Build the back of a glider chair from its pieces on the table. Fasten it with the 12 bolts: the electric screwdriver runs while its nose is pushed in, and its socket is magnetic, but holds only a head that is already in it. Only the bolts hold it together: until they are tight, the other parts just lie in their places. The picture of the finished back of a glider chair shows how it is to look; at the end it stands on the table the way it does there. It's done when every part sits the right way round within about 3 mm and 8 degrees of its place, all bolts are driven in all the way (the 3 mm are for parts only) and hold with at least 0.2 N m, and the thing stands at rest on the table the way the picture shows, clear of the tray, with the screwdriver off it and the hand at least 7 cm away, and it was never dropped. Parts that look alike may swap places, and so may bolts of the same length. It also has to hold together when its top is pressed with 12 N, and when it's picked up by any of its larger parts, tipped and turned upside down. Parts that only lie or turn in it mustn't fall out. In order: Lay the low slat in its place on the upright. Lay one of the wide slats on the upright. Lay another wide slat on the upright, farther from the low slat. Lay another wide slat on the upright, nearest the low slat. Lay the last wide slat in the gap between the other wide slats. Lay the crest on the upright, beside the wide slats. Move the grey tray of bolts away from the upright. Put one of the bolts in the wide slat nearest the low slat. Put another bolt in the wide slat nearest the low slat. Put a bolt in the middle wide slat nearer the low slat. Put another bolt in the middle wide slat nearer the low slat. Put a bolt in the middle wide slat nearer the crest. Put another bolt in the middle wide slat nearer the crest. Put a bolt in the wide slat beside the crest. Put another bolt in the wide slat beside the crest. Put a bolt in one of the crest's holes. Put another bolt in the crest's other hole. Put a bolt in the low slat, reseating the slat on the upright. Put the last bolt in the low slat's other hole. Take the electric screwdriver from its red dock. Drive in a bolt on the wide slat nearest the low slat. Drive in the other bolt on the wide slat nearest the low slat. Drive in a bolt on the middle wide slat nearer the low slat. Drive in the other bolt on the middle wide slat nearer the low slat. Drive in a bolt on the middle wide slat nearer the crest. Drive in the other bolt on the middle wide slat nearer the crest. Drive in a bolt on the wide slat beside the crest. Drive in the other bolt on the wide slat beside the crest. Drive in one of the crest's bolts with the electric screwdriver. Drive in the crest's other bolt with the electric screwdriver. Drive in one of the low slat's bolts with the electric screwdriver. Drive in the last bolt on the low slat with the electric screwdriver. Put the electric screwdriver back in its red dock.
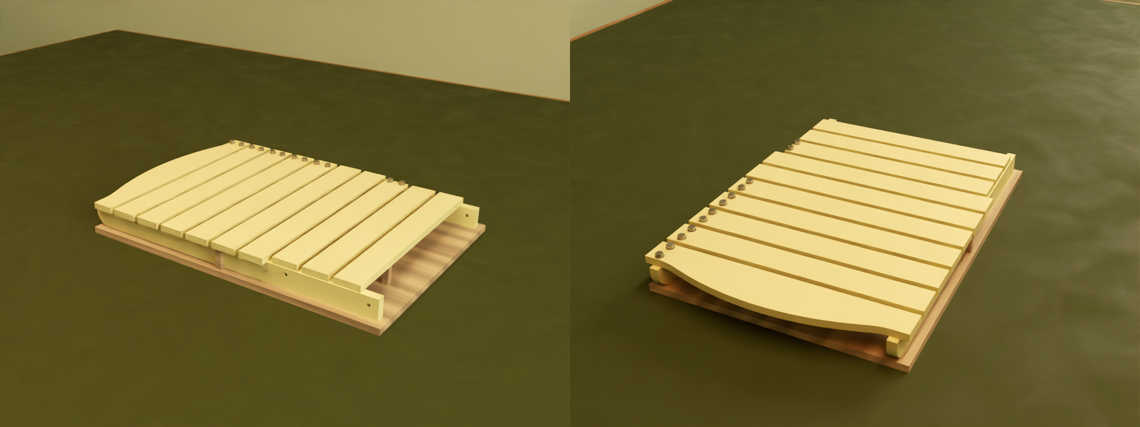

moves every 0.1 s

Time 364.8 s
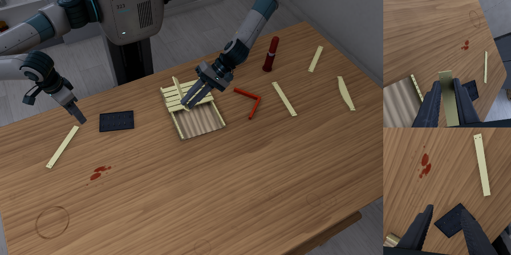C555 R404729416512599505426505567052e321690441 L500734437438571468425434499024e579661531

R478507502495500512500 L494507514490525474500
R488503502497500507500 L494508515491527475500e474476485
Re503499499 L494509514492528476500
R500499502500500501500 L494510514494529476500
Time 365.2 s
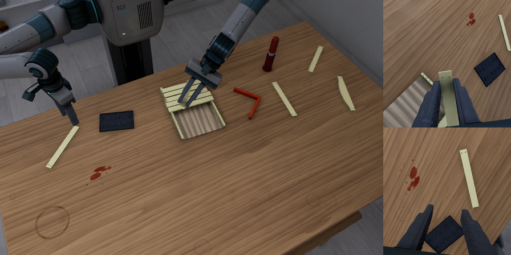C555 R398731416501600500426501568052e321690441 L498737441454585477414462533024e571651526

L494510515496529477500
R501499501 L494512515497530478500
L494514514499531479500e471488475
L495517513500531480500
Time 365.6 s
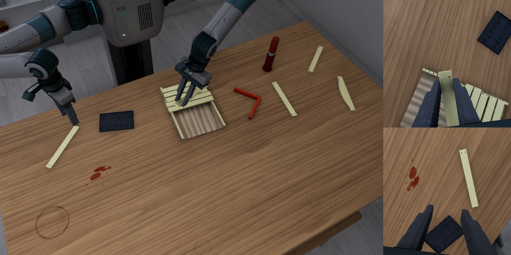C555 R398731416501600501426500568052e321689442 L495742446472595487425487565024e561646519

L495519513502531481500
R500499502 L495523513502528483500
L495524511503524486500
L497524509503519489500
